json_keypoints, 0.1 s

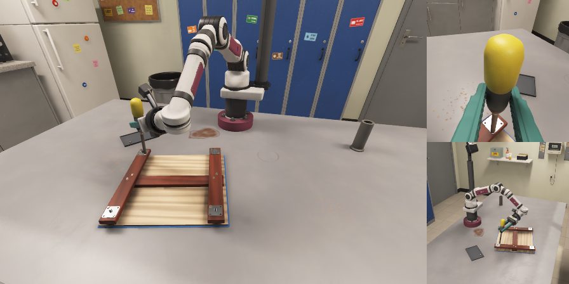R 395 -235 164, -47 -81 -36, -87 50 1, 29. Camera 867 158 434, -81 -26 -52, -29 96 -2
{"arm": {"points": [451.7, -137.7, 207.0, 416.7, -246.9, 164.0, 374.2, -222.4, 164.4]}}

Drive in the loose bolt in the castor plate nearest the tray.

{"arm": {"points": [451.5, -138.0, 206.7, 403.8, -239.6, 162.9, 386.4, -229.5, 163.1]}}
